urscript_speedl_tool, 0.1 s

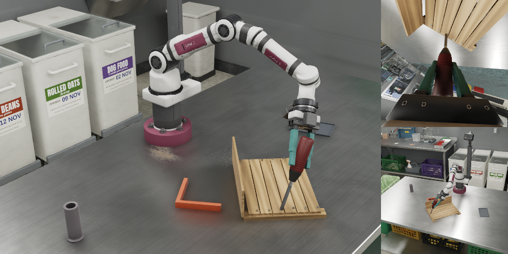R 274 798 1334, -16 76 -63, 91 37 21, 37. Camera 952, -1 45 89, 100 3 0

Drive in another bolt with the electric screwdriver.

speedl(in_tool([-0.010, 0.007, -0.027, 0.11, -0.01, -0.04]), a=5)
rq_move(255)
